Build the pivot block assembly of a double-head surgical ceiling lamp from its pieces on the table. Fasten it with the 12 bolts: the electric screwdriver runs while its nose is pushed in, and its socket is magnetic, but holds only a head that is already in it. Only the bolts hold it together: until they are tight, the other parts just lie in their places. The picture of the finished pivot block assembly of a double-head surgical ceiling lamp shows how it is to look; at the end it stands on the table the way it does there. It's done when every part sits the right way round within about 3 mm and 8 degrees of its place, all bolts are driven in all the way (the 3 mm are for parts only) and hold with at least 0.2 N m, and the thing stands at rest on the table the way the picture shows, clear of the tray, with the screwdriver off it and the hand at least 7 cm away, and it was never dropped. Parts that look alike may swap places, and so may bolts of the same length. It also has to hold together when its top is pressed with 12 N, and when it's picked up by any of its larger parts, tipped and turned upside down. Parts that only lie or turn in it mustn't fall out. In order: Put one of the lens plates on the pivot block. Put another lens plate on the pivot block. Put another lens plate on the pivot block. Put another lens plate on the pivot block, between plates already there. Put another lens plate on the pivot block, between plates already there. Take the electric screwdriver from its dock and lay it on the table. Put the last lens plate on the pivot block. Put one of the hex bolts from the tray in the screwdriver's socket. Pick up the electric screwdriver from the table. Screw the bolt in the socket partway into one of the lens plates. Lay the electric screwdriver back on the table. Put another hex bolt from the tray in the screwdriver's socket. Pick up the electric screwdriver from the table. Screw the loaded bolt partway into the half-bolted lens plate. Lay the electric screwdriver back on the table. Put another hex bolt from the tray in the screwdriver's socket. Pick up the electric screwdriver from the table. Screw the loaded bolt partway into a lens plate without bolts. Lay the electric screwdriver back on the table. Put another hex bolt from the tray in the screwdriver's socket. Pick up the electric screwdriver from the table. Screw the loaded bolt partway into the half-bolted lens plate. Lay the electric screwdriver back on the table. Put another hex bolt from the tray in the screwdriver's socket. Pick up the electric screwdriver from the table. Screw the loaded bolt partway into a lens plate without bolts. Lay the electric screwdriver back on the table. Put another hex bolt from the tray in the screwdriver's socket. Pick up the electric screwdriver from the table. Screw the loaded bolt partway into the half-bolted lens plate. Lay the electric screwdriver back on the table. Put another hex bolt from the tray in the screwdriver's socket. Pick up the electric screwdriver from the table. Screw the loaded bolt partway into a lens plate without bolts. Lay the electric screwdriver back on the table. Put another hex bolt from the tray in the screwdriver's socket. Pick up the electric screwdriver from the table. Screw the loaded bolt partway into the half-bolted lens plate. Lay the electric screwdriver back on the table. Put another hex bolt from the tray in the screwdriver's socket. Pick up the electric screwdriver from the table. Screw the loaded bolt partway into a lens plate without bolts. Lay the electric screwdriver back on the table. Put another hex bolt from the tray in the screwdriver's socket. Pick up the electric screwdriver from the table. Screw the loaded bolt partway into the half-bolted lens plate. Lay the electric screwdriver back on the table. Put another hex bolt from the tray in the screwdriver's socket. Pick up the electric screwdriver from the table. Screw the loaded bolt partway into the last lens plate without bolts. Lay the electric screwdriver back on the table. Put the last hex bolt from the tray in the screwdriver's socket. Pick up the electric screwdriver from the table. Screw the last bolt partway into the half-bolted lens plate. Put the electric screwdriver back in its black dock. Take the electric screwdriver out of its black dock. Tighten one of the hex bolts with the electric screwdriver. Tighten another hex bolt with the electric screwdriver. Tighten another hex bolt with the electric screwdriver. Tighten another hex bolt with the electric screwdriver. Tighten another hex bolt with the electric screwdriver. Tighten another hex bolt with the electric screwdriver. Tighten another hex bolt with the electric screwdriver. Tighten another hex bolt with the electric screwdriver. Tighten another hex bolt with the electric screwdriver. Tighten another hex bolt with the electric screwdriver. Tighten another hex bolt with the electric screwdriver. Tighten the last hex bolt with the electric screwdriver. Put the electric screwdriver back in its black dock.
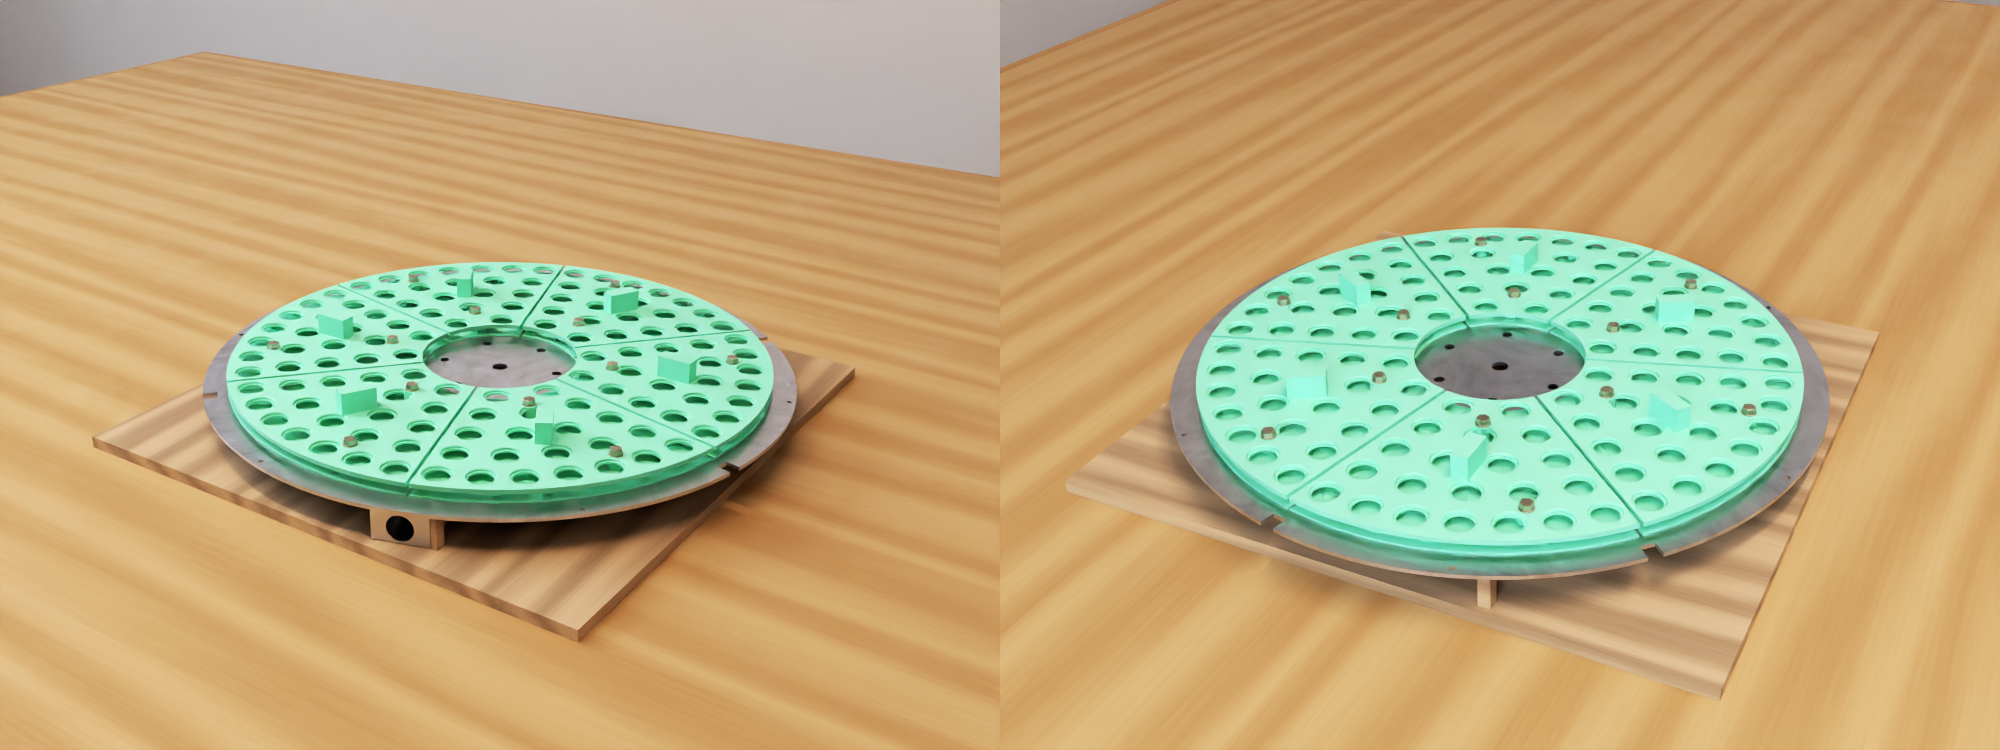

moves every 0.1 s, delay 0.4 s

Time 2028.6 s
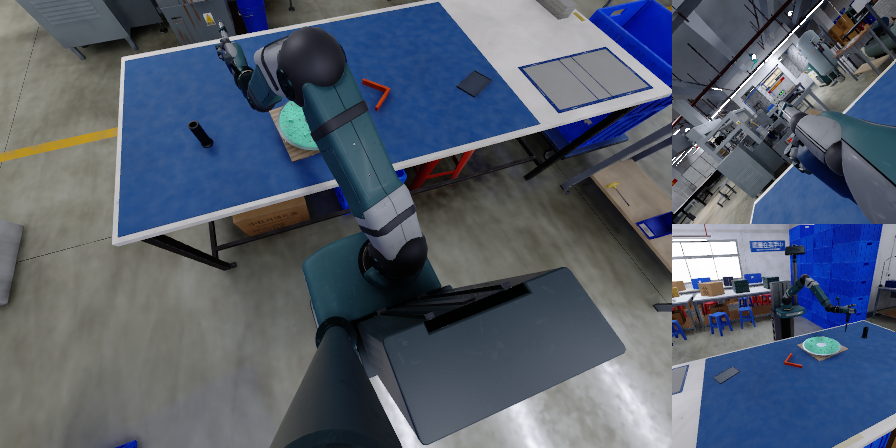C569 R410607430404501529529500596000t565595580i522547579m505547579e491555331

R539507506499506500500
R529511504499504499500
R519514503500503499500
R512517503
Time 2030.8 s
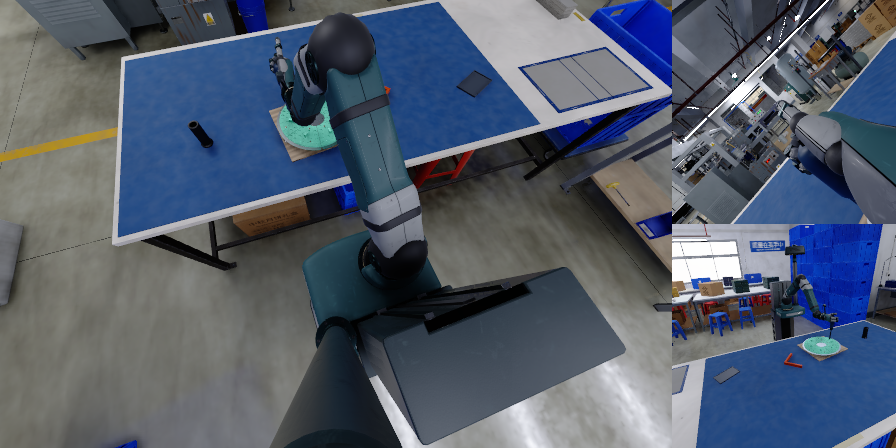C569 R443619435411500545545500589000t565595580i522547578m505546579e502554336

R500501500500500501500
R500501500500500501500
R500501500501500501500
hold
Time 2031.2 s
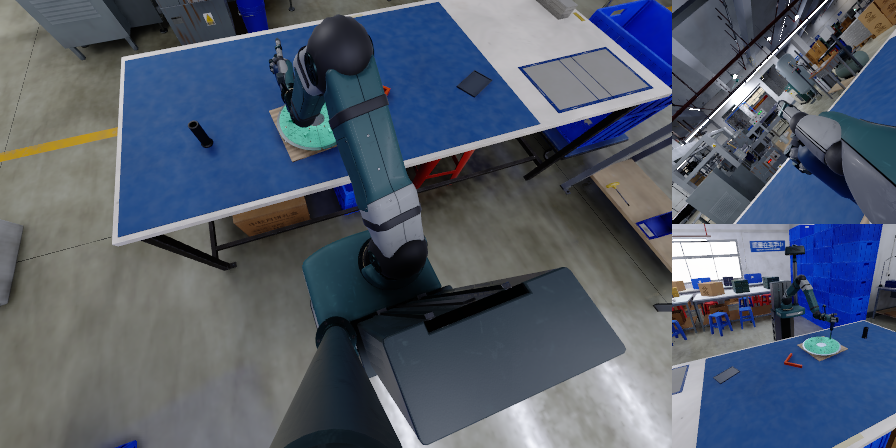C569 R442620435410498545545500590000t565595580i522547578m505546579e501555337

R499500500500500501500
R499500500500500501500i500499495
R500501500
R500502500501500500500
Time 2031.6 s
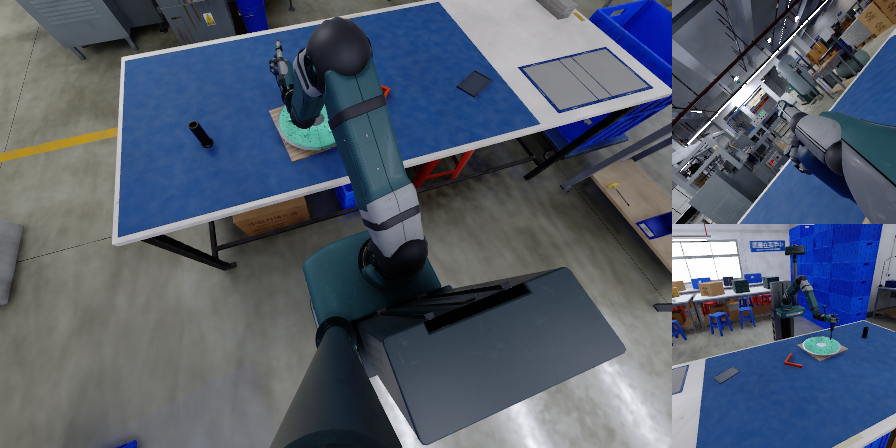C569 R442620435411496544545500590000t565595580i522547578m505546579e501556337

R500502500
R499503500500500500500
R499503500
R500503500
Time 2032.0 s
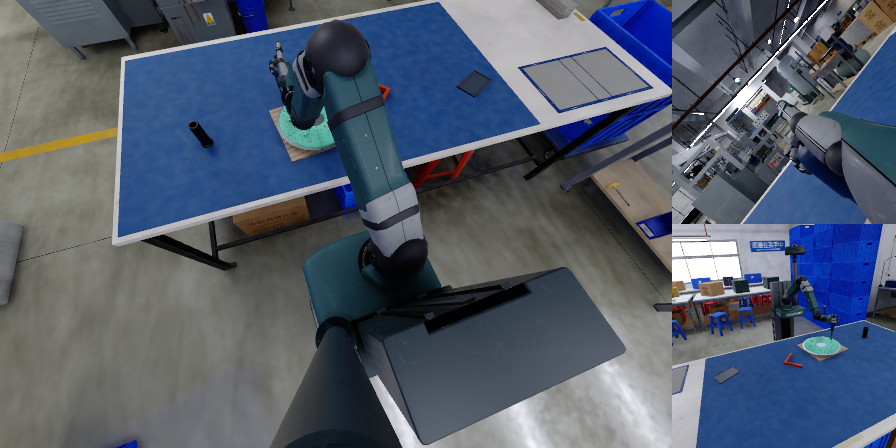C569 R442621435411495544544500590000t565595580i522546578m505546579e500557338

R501502500
R500499500
R500499500
hold
